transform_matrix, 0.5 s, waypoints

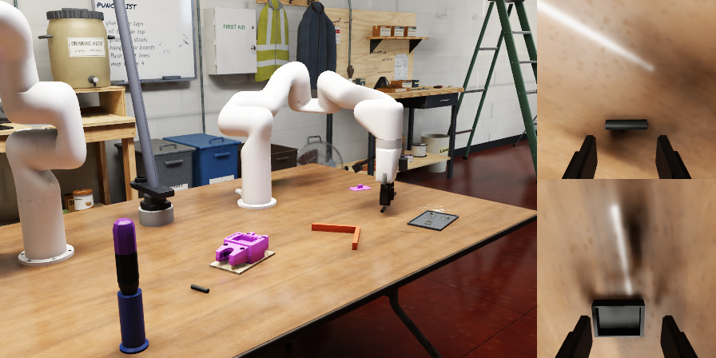R 224 -713 48, 0 0 -100, -98 18 0, 61. L 392 574 51, 0 1 -100, -46 89 1, 53. Camera 1303 -649 472, -75 62 -24, 64 77 -2
right matrix: -0.176 -0.984 -0.002 0.224 -0.984 0.176 -0.001 -0.713 0.001 0.002 -1.000 0.048; gripper: 0.061
left matrix: -0.886 -0.463 0.002 0.392 -0.463 0.886 0.008 0.574 -0.005 0.007 -1.000 0.051; gripper: 0.053

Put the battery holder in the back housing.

right matrix: -0.173 -0.985 -0.001 0.231 -0.985 0.173 -0.003 -0.708 0.003 0.001 -1.000 0.040
left matrix: -0.886 -0.464 0.001 0.391 -0.464 0.886 0.008 0.574 -0.005 0.007 -1.000 0.051
